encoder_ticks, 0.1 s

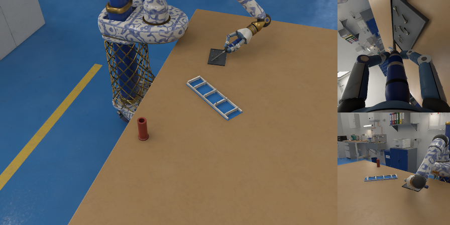R joints -23 79 -19 56 -18 101 18, 489 -31 64, -60 -68 -42, 76 -34 -55, 20, tips 0 -17 145, 19 12 146, -12 9 146. Torso joints 524. Base. Camera 679 -1542 1056, -24 67 -71, 94 33 -1
1792,2943,1832,2685,1846,3196,2258,20,0,-17,145,19,12,146,-12,9,146,524,0,0,2048

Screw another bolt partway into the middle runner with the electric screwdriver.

1784,2920,1837,2698,1854,3194,2262,18,0,9,128,-17,-11,115,21,-7,121,525,0,0,2048
